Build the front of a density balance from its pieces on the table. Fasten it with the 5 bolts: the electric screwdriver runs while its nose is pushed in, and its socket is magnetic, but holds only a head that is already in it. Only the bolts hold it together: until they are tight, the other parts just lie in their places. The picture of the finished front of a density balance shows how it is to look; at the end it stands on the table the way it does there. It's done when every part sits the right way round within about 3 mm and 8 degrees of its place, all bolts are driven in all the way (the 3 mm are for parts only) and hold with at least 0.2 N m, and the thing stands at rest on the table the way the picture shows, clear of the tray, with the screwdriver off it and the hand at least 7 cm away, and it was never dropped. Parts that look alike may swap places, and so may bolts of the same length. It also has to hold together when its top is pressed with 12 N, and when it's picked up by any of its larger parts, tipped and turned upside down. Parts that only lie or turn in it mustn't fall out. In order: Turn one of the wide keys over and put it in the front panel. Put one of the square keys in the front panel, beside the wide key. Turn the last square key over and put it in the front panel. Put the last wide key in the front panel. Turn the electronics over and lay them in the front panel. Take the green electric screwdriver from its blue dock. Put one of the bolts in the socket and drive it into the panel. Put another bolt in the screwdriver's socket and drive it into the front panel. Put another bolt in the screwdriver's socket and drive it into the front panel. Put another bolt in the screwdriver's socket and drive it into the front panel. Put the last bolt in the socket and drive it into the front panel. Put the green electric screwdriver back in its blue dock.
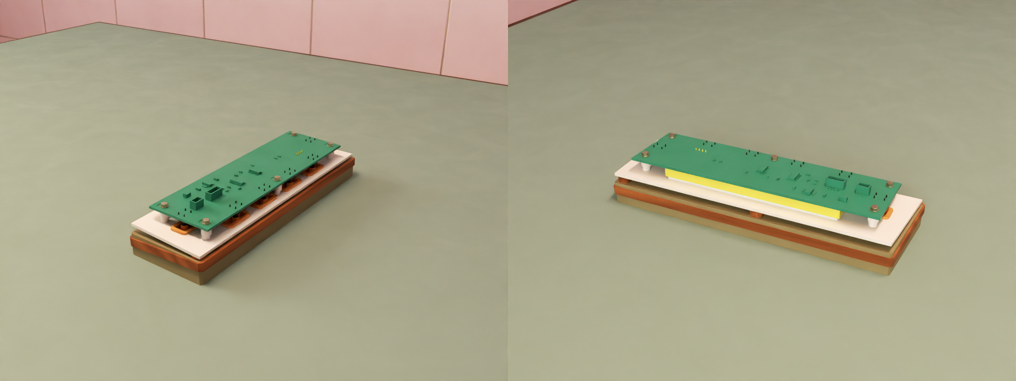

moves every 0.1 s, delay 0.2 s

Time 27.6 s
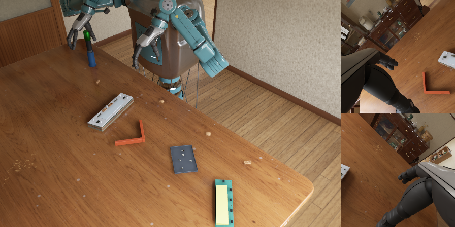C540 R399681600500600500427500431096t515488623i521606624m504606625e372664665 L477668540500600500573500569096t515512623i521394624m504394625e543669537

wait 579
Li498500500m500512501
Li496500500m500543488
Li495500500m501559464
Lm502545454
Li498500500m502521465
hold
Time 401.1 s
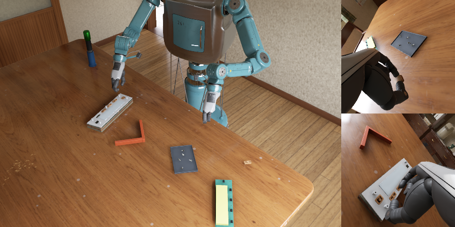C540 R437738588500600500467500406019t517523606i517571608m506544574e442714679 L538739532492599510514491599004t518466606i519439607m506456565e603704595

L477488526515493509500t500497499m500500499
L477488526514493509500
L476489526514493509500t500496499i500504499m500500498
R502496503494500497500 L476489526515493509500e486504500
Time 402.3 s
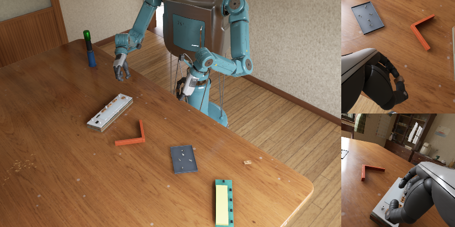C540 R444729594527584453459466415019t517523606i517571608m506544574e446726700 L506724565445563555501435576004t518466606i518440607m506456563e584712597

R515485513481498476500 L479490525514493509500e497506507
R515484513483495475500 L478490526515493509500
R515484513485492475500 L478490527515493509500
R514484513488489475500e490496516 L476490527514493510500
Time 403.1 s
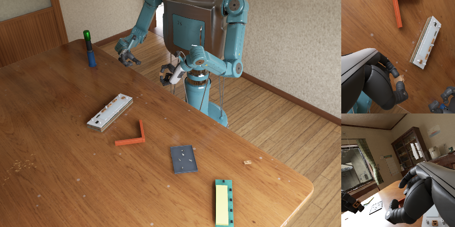C540 R458713604575520437446465424019t517523606i517571608m506544574e450730720 L486714587421519558511411544004t518466606i518440607m506456563e575721608

R524495490496494494500 L484493519510495507500e504504506
R525499486 L490496512507497505500
R523500485 L497499505
R519500487 L500500501
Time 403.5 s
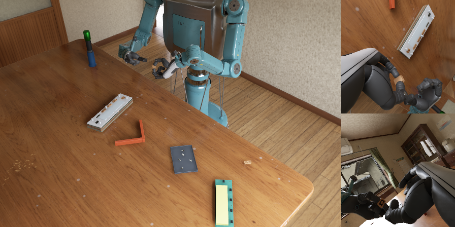C540 R466709603584504446450466420019t517523606i517571608m506544574e456732715 L478710595416502554517406531004t517466606i518440607m506456563e575724612

R515501490
R511501493
R508501495
R504501497
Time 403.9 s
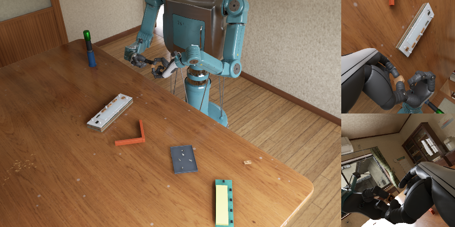C540 R475709597584504446451466420019t517523606i517571608m506544574e459733711 L477710596415499553519406529004t517466606i518440607m506456563e575725613

hold
R500500500
hold
hold
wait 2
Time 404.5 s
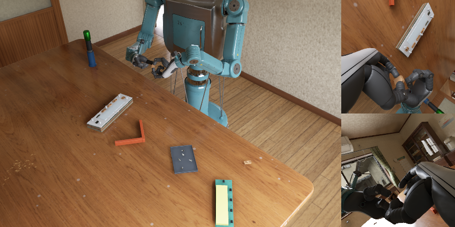C540 R477710596584504446451466420019t517523606i517571608m506544574e460733710 L478710596415499553519406529004t517466606i518440607m506456563e575725613

hold
hold
hold
Lt500496498
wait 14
R502500499499501499500
R504501498498502498500e505502500
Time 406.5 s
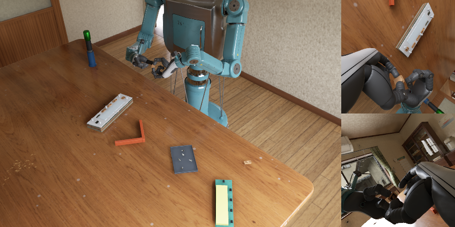C540 R477710596584504446451466420019t517523606i517571608m506544574e460733710 L478710596415499553519406529004t517466606i518440607m506456563e575725613

R506501497498503498500
R506501496498503498500e506501499
R506500496498502498500
R506500497499501498500e501500499
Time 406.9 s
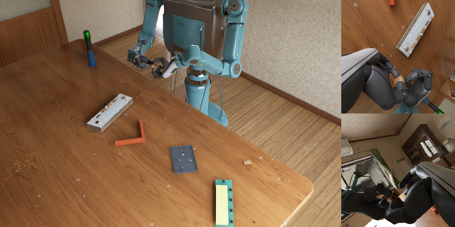C540 R478710595583501444448465422019t517523606i517571608m506544574e462734710 L478710596415499553519406529004t517466606i518440607m506456563e575725613

R505500498
R502500498e494499499
hold
hold
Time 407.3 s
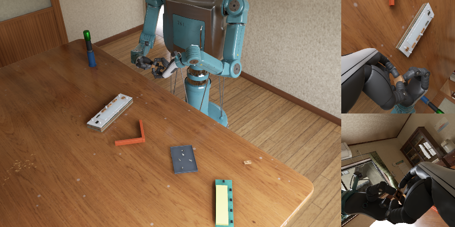C540 R481710594582498442445465424019t517523606i517571608m506544574e463734709 L478710596415499553519406529004t517466606i518440607m506456563e575725613

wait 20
Rt500502500i500498500
Rt501505500i501495500
hold
Ri500495500
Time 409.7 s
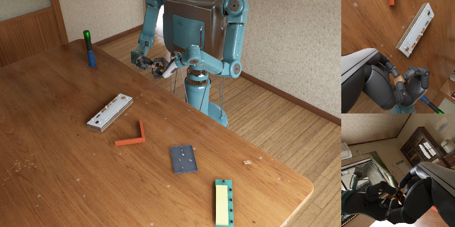C540 R481710594582498442445465424018t517524606i517570608m506544574e462734709 L478710596415499553519406529004t517466606i518440607m506456563e575725613

Ri500495500
Rt500501500i500495500
Rt500502500i501495500
Rt500503500i500497500
